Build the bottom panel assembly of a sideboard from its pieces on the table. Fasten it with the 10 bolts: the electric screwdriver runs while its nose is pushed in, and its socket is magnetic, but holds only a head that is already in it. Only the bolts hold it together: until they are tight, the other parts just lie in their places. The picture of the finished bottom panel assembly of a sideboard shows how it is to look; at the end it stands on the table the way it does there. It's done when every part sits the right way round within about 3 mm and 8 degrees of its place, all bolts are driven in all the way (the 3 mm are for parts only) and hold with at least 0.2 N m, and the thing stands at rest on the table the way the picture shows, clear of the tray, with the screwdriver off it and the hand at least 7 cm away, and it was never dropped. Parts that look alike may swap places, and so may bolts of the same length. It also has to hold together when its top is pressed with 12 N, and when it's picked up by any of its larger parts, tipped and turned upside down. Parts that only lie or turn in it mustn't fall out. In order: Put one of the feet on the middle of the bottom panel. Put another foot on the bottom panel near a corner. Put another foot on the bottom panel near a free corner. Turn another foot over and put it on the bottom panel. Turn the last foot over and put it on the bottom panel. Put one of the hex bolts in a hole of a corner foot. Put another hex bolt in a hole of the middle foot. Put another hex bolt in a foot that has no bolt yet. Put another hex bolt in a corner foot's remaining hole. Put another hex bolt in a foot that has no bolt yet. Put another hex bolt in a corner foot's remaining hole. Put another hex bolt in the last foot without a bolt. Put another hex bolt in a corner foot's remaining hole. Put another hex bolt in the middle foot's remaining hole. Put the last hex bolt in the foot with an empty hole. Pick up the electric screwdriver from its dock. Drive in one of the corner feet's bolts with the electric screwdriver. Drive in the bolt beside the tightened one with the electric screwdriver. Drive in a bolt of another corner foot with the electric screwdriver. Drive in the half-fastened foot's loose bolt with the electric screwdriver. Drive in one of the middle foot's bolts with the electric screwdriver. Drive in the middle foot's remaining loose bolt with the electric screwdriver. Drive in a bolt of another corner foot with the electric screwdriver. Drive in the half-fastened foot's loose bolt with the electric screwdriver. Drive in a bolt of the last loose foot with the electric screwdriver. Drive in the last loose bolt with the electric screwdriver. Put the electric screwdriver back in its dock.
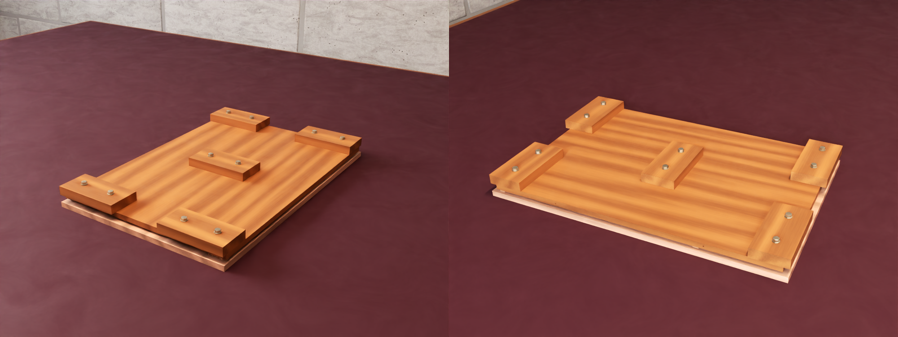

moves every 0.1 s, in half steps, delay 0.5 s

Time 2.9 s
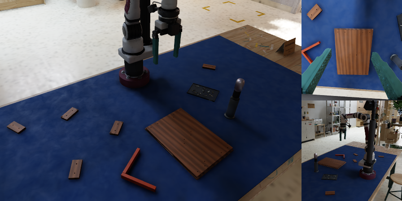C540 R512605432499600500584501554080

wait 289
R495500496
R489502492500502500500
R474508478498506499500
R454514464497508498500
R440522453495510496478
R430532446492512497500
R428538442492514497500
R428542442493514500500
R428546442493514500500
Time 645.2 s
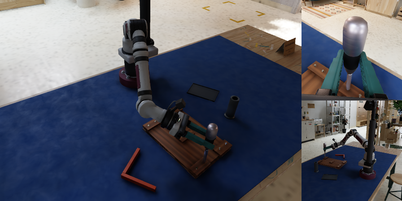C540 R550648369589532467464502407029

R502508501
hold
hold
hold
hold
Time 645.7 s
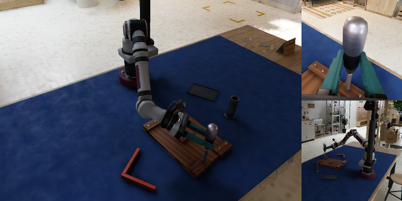C540 R550648369589532467464502407029

R500508500
hold
hold
hold
hold
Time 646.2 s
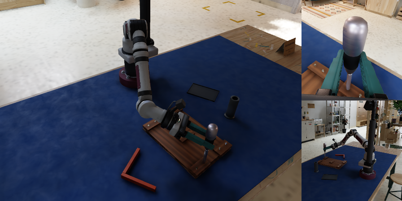C540 R550648369589532467464502407029

hold
hold
R502508501
hold
hold
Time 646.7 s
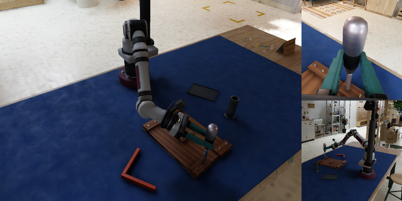C540 R550648369589532467464502407029

R500508500
hold
hold
hold
hold
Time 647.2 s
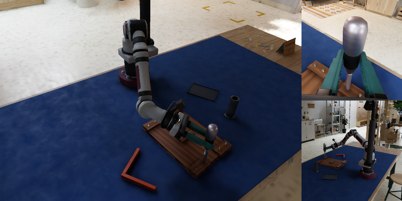C540 R550648369589532467464502407029

hold
hold
hold
hold
hold
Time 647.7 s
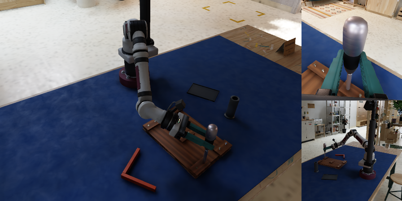C540 R550648369589532467465502407029

hold
hold
hold
R502506504496500502500
R504504508492500504500
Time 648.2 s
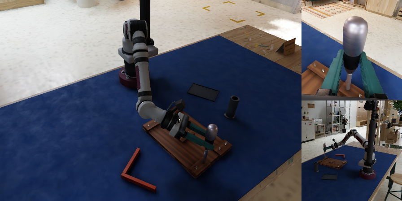C540 R550648369589532467464502407029

R508502516485500507500
R511498525476500509500
R514500532469500512500
R516504536468498514500
R514508538468496514500
R514510535471496513500
R512502528477498511500
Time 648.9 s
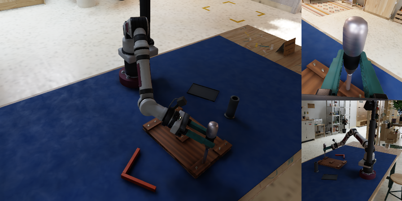C540 R551648370588532465464496407029

R507492520487498508500
R504478505497498500500
R500468490504498495500
R495460474513498489500
R487458461522498484500
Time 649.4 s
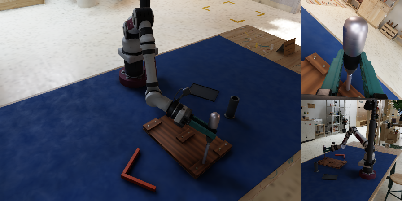C540 R554650380584530454466462414029

R478462452527498483500
R469470448531498485500
R462482450533500489500
R457494454533502492500
R462500464526504495500
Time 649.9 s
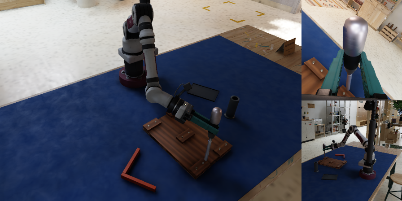C540 R554642378585529457467466412029

R471504476518504499500
R485504487
R494500495503502500500
hold
hold
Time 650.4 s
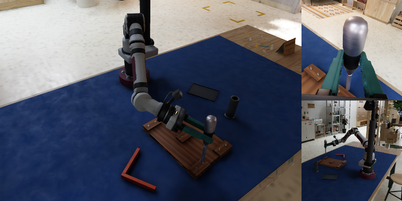C540 R545638365589531466466495406029

hold
hold
hold
hold
hold
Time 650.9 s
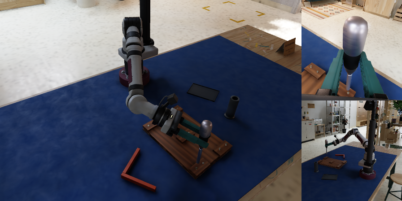C540 R542638363588532466464501407029

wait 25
R500508497
R500518497
R500528497
R500530497
R500524497
R498512499
R500508500
R500506500
R500506500
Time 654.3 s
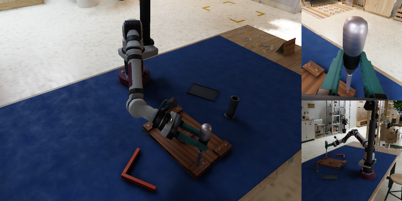C540 R542642362588532466464501407029

R499508502
R500512500
R500514500
hold
hold
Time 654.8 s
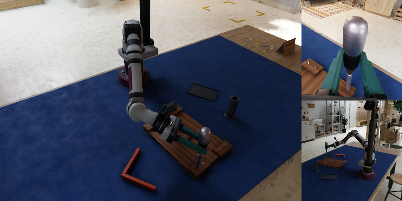C540 R542645362588532466464501407029

hold
hold
hold
hold
R502508501
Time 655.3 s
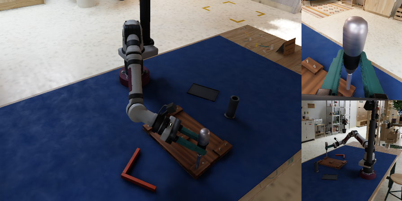C540 R542646362588532466464501407029

hold
hold
hold
R500508500
hold
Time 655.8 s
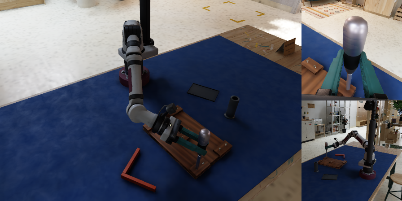C540 R542647362589532466464501407029

hold
hold
hold
hold
R502508501
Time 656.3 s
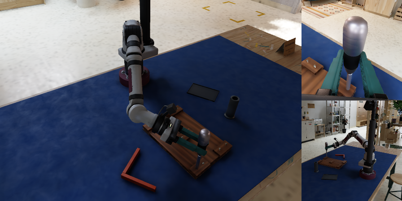C540 R542647362589532466464501407029

hold
hold
hold
hold
R500508500
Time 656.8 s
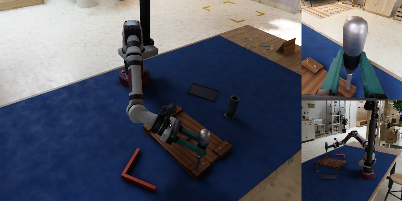C540 R542647362589532466464501407029

hold
hold
hold
hold
hold
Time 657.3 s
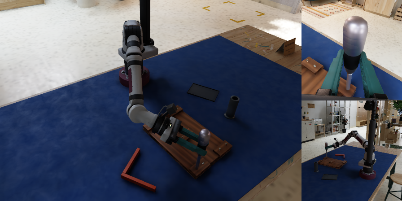C540 R542647362588532466464501407029

hold
hold
hold
R502508501
hold
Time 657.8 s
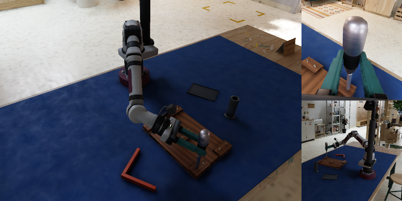C540 R542647362589532466464501407029

hold
hold
hold
hold
R500508500
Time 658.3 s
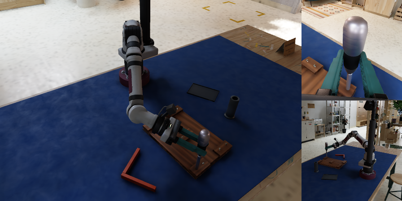C540 R542648362588532466464501407029

hold
hold
hold
hold
hold
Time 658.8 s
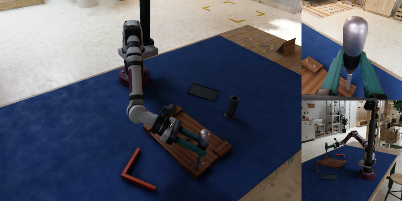C540 R542648362588532466464501407029

R502508501
hold
hold
R500508500
hold
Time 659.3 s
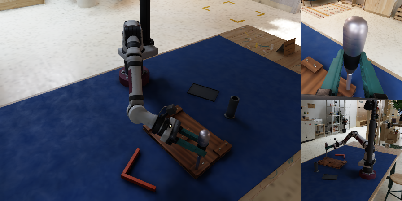C540 R542648362588532466464501407029

hold
hold
hold
hold
hold
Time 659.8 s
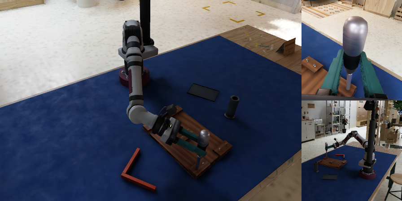C540 R542648362588532466464501407029

R502508501
hold
hold
R500508500
hold
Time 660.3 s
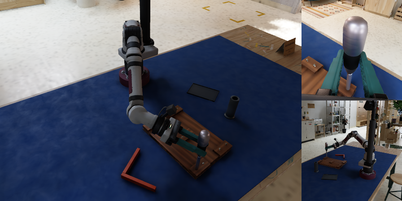C540 R542648362588532466464501407029

hold
hold
hold
hold
hold
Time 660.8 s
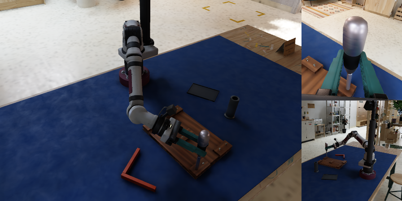C540 R542648362588532466464501407029

hold
hold
hold
hold
hold
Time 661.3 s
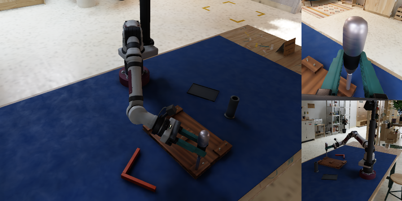C540 R542648362589532466464501407029

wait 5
R504506505496500502500
R506504509491500506500
R510500520481500509500
R512498528473500510500
R514502535469498512500
R516506536469496515500
R516508536469496515500
R512508534472498512500
R510500527478498509500
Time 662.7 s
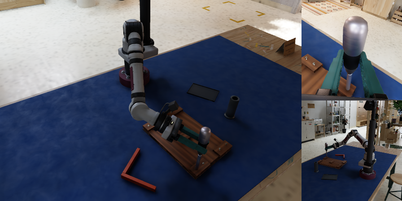C540 R543648365587532462463491408029

R507488518489498505500
R505474506499498502500
R504464498508500496500
R504456488518500493500
R505460484527500490500
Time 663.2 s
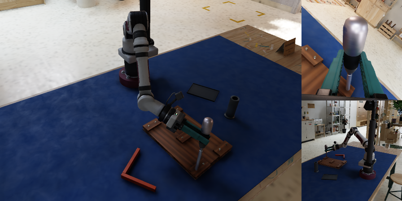C540 R547650374583530454466461414029

R507468480531500488500
R507478480532500486500
R506492482532500486500
R505502484529500487500
R504508488522500491500
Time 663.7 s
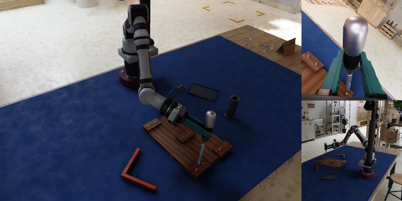C540 R548642374584531456466467412029

R503508492514500495500
hold
R498502499501502498500
hold
R500498500
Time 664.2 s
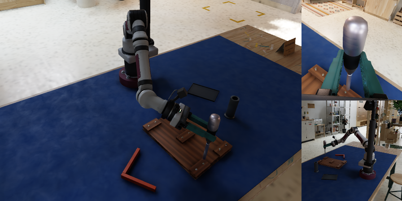C540 R550639369588533466465497406029

hold
hold
hold
hold
hold
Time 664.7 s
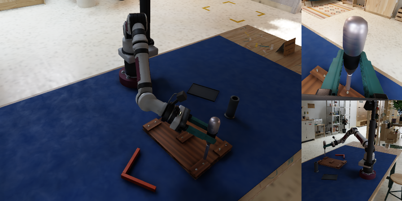C540 R550640368588533466464501407029

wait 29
R500506500
R500518497
R500526497
R498528499
R500522500
R500514500
R500506500
R500504500
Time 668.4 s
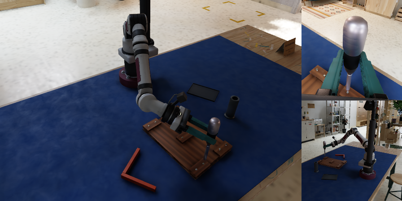C540 R550642368588533466464501407029

hold
R500502500
R500504500
R500506500
R500508500
